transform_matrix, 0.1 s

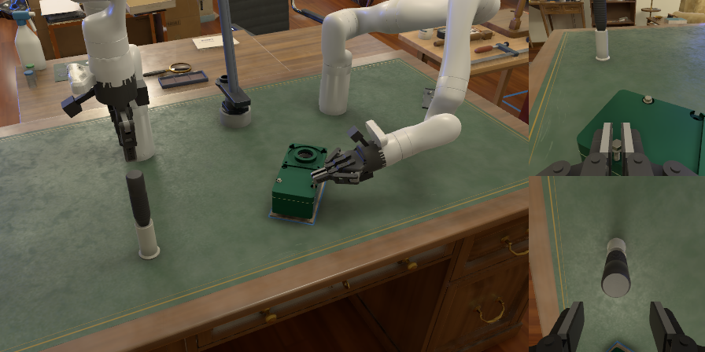R 475 -401 301, 0 0 -100, -100 0 0, 54. L 504 32 114, -17 -94 -28, -98 18 0, 7. Camera 1319 -482 829, -73 32 -60, 40 91 0
right matrix: -0.001 -1.000 0.001 0.475 -1.000 0.001 -0.004 -0.401 0.004 -0.001 -1.000 0.301; gripper: 0.054
left matrix: -0.052 -0.984 -0.169 0.504 -0.278 0.177 -0.944 0.032 0.959 -0.002 -0.283 0.114; gripper: 0.007

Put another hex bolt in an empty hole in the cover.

left matrix: -0.052 -0.984 -0.169 0.505 -0.280 0.177 -0.944 0.033 0.959 -0.001 -0.284 0.111; gripper: 0.000
